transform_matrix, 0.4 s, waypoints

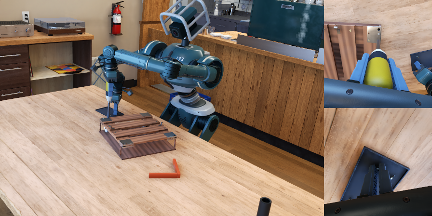R 358 -181 18, 1 0 -100, 72 69 0, 6. L 518 -22 213, 0 0 -100, -41 -91 0, 35. Base. Camera 1506 1363 803, -65 -66 -36, -73 68 8
right matrix: -0.691 0.722 0.007 0.358 0.722 0.692 -0.001 -0.181 -0.005 0.005 -1.000 0.018; gripper: 0.006
left matrix: 0.911 -0.413 -0.003 0.518 -0.413 -0.911 0.003 -0.022 -0.004 -0.001 -1.000 0.213; gripper: 0.035
base: 0.000 0.000 0.000

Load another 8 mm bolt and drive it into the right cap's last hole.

right matrix: -0.691 0.722 0.006 0.359 0.722 0.691 0.000 -0.182 -0.004 0.004 -1.000 0.014; gripper: 0.021
left matrix: 0.910 -0.414 -0.008 0.519 -0.414 -0.910 0.004 -0.022 -0.009 -0.001 -1.000 0.208; gripper: 0.000
